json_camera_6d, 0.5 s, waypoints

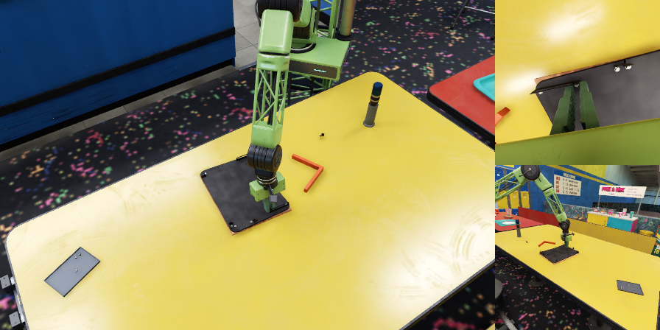R 78 157 1481, 10 77 64, -89 35 -29, 10. Base. Camera 1971, -3 -68 -73
{"arm": {"position": [0.078, 0.157, 1.481], "rotation": [0.444, 0.538, -0.716, -0.891, 0.353, -0.286], "gripper": 0.010}, "base": [0.000, 0.000, 0.000]}

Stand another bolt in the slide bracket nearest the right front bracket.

{"arm": {"position": [0.076, 0.096, 1.417], "rotation": [0.444, 0.538, -0.717, -0.891, 0.353, -0.286], "gripper": 0.010}, "base": [0.000, 0.000, 0.000]}
